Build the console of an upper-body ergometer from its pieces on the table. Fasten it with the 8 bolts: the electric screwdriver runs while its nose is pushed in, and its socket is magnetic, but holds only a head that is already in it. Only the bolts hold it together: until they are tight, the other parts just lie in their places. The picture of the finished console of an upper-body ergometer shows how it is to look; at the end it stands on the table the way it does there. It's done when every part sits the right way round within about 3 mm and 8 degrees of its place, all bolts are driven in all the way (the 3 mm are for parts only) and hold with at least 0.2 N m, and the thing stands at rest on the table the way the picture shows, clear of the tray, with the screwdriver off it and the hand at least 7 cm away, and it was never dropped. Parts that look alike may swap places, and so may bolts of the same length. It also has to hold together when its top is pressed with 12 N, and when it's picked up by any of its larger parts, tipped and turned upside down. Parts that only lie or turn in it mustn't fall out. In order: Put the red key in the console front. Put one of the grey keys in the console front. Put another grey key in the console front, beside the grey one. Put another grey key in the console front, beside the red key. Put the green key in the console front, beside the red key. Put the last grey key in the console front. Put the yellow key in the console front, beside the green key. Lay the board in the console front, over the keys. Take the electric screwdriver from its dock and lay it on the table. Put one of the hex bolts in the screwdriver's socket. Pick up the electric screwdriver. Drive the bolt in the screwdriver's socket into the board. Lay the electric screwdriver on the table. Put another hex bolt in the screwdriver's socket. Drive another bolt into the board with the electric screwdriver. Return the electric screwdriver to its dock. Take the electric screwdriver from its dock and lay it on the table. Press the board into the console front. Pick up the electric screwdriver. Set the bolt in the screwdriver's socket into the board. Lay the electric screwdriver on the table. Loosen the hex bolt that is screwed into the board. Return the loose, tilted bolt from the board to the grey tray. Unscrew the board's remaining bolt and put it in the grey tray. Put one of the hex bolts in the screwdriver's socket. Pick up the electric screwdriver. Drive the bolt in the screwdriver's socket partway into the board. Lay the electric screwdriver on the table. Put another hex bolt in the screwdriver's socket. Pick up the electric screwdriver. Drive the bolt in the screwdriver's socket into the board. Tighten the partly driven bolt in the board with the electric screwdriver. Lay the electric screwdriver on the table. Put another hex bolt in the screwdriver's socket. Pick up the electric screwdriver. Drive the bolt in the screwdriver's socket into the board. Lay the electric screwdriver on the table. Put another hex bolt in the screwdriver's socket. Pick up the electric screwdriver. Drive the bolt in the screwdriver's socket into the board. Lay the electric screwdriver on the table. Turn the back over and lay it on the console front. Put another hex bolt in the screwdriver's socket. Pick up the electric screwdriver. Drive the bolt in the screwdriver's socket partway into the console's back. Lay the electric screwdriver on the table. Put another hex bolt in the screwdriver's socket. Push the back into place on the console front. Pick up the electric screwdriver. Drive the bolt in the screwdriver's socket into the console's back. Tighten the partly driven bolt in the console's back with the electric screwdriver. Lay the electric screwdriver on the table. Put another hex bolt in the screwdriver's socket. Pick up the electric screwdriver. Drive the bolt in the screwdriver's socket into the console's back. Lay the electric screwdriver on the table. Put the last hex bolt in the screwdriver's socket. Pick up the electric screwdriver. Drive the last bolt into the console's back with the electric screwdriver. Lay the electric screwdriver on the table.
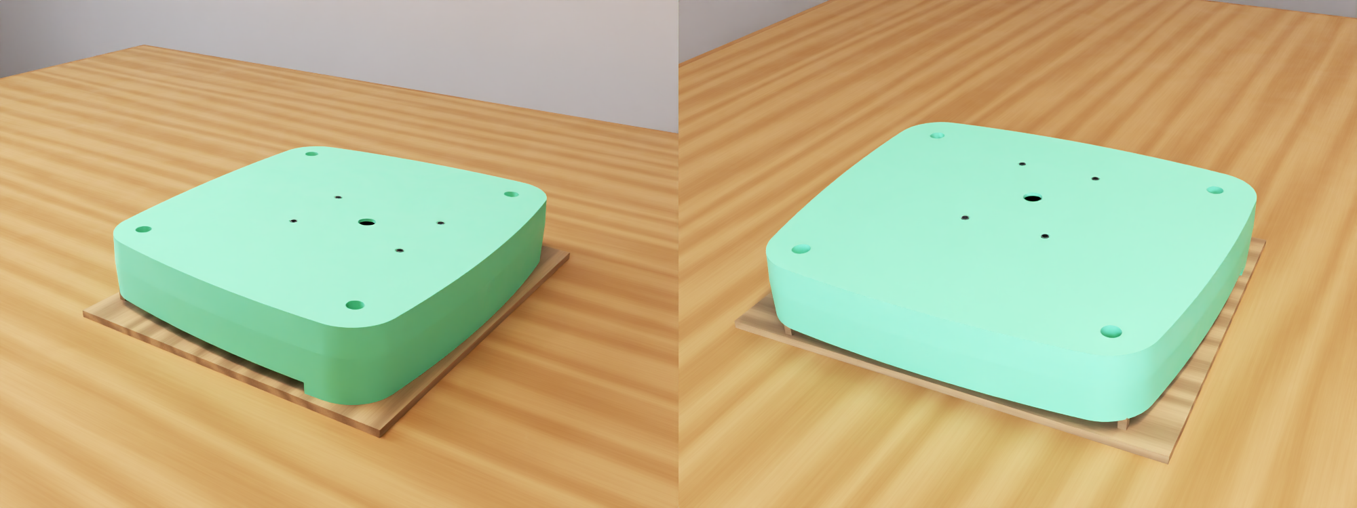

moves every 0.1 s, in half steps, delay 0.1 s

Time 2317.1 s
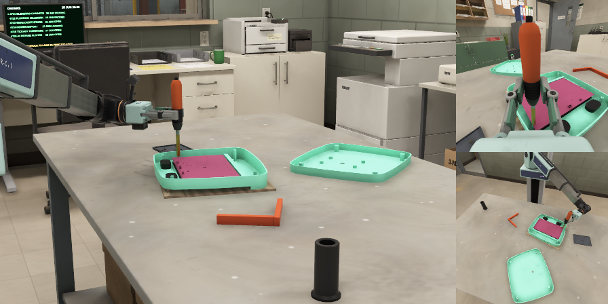C513 R464579697595499470470498405029e402572691

hold
hold
R500500500
hold
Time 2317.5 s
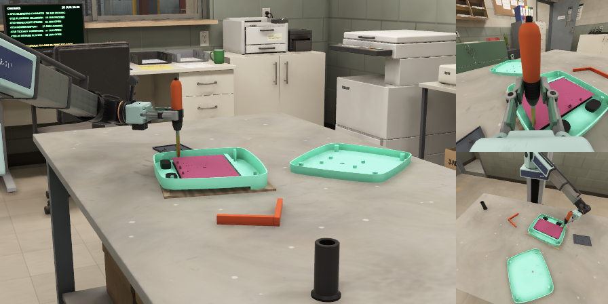C513 R464579697595499470470499405029e402572691

hold
hold
hold
hold
